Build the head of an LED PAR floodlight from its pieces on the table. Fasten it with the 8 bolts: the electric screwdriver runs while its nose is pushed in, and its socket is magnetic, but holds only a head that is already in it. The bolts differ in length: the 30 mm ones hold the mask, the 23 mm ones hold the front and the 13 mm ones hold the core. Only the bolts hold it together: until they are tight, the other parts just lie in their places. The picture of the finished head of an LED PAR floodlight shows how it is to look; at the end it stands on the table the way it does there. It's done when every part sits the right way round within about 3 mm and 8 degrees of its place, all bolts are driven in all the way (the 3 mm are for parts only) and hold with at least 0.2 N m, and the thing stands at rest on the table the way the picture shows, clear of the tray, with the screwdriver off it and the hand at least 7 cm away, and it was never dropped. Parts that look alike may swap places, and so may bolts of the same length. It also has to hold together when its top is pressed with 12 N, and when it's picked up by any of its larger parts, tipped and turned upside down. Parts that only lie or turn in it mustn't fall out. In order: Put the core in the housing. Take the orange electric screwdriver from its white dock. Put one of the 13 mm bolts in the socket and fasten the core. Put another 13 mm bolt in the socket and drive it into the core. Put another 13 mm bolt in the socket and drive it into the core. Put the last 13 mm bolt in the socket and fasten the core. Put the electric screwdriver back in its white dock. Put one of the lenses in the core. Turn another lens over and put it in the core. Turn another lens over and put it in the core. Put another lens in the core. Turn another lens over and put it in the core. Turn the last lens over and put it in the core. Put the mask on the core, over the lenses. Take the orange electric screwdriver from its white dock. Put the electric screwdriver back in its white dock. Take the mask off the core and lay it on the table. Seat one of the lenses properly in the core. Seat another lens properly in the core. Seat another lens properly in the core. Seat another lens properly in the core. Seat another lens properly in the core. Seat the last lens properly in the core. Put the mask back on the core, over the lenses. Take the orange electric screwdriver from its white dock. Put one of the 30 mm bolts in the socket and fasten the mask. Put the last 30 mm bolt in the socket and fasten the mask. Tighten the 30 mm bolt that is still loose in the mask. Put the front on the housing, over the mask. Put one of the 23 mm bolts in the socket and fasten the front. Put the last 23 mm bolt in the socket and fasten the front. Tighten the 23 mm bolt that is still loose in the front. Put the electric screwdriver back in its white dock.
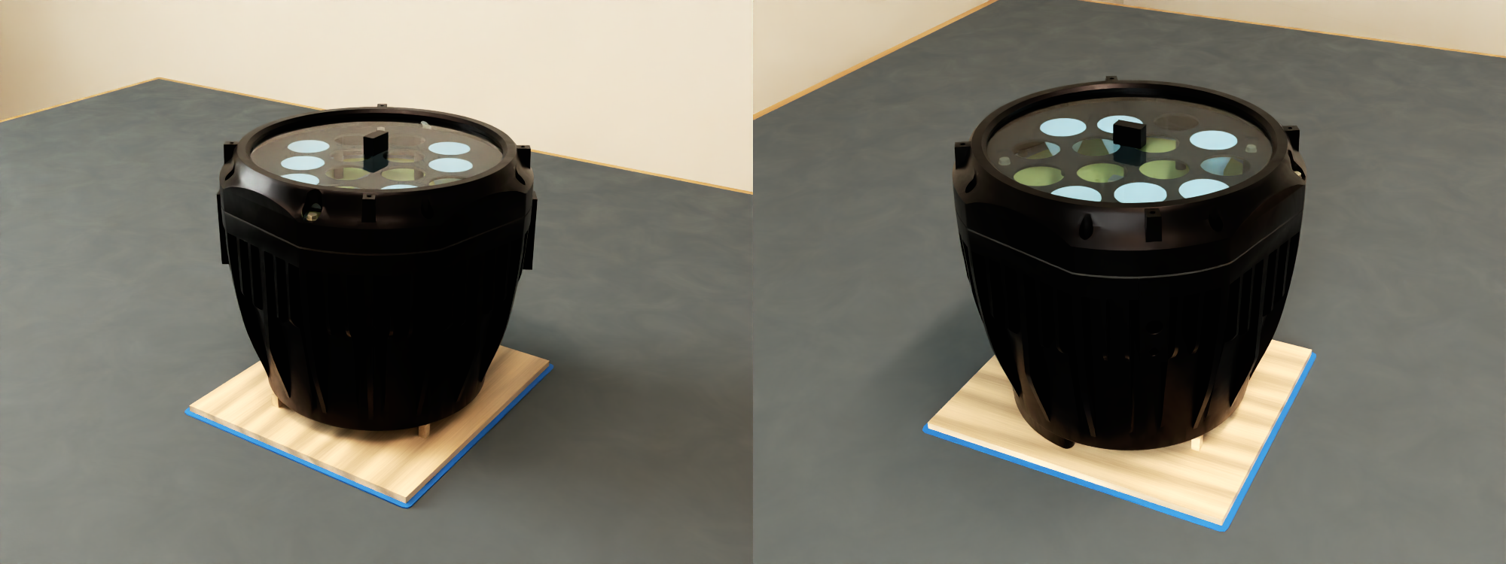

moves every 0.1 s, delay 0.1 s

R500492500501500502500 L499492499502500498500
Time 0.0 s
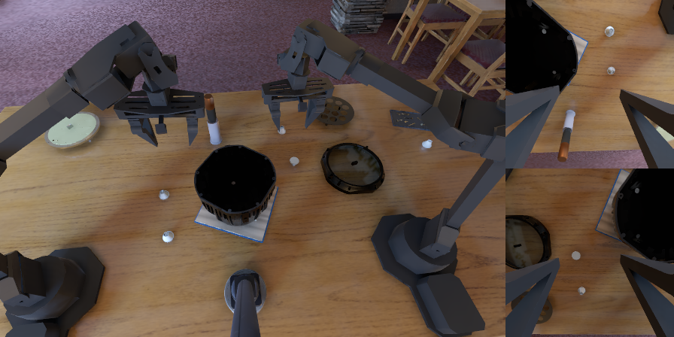C554 R522602356502600499401502489066 L456592334498600499401498490066 E494554

hold
hold
hold
R500492500
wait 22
L499492499501500498460
R496490498502500503500 L498491504502500497460
R489489495 L497490511502501496460
R477489489503499504500 L494492524503503496468
R464492482503497504500 L489496539503504496500
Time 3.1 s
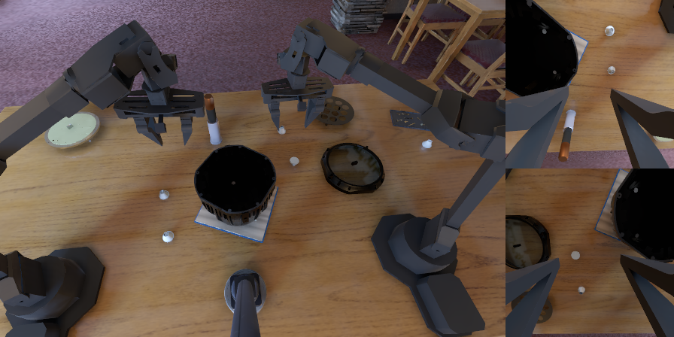C554 R521601356501600499401501490066 L456592335499600499400499491041 E494554

R454496473503495504500 L484502551503504496500
R447500464502495503500 L478506560502505496500
R444502457502495503500 L472507564502506496500
R444504451502495503500 L467509565503506496500
R450504451502495504500 L463509564503506496500
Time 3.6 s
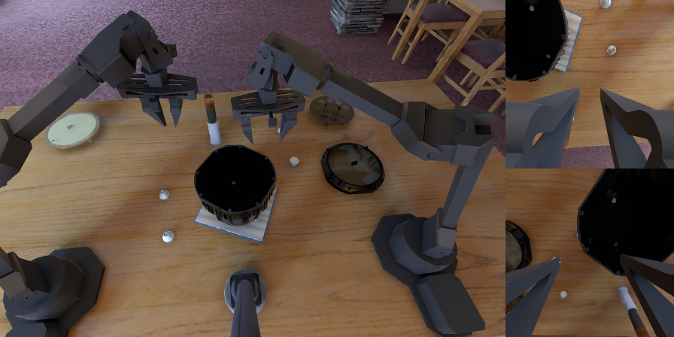C554 R500604343499600501401499485066 L448597357502600500400502501022 E494554

R458503454501495504500 L461509562504506497500
R468500464 L458509560504506497500
R478497475 L455509557504506497500
R486494485501499503500 L452509554504506497500
L450509551504506497500
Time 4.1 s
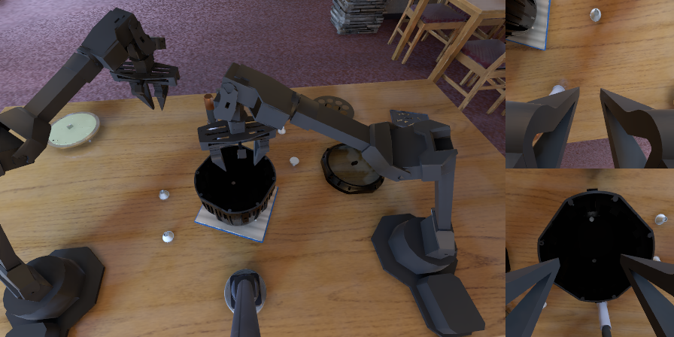C554 R488608329498600502402498480066 L431604380504600501401504511022 E494554

L447509549505506498500
R498491498 L444508546505506498500
L440508544505506498500
L436508542505505498500
L434509539505505499500
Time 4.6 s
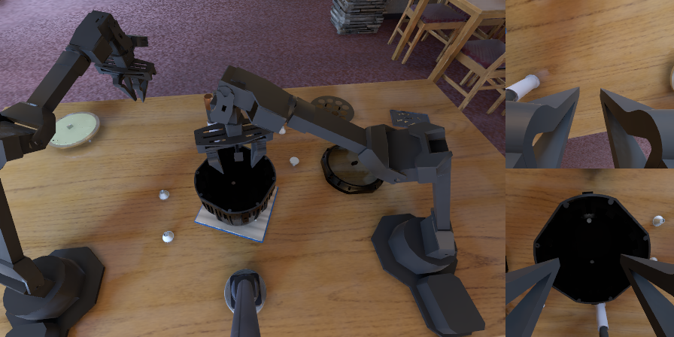C554 R488608329498600502402498480066 L412611396506600502402505520022 E494554

L434509535506505499500
L435509531506505500500
L435510528506505500500
L433510524505505500500
L431510520505505500500
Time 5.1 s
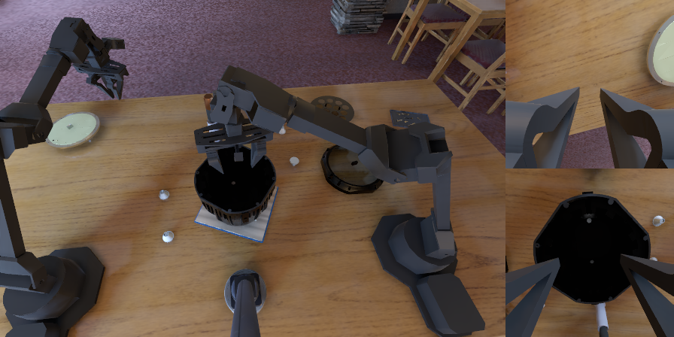C554 R487608329498600502402498480066 L384619409506600505404504529022 E494554

L429508516505505500500
L427507513506505501500
L427508511506505501500
L427509509506505501500
L427510506506505502500
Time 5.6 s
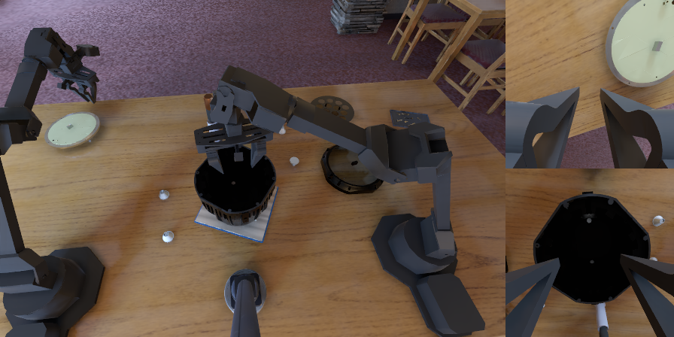C554 R487608329498600502402498480066 L359626413506600507407503536022 E494554

L427510503505505502500
L430512501505504502500
L437515500504504502500
L449518500503503501500
L463520500501502500500
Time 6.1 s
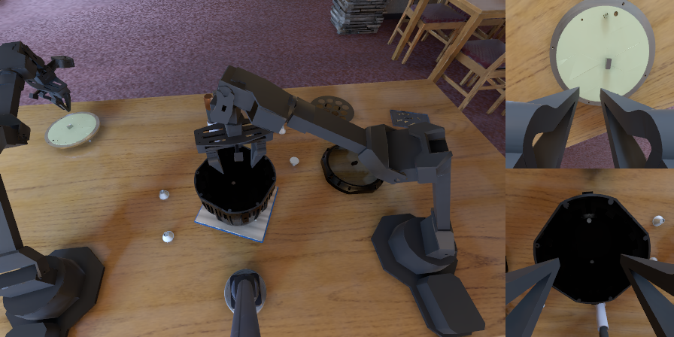C554 R487608329498600502402498480066 L331637413505599509410501543022 E494554

L477520502500501500500
L488517503500501500500
L495511503500501500500
L497503502500501500500
L497497501
